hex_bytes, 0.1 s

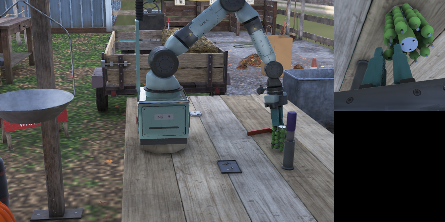R 458 565 1732, 11 99 -12, 74 0 68, 17. Camera 694, 0 28 96, 100 0 0

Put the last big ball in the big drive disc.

7FA80180480386B7FCFF4
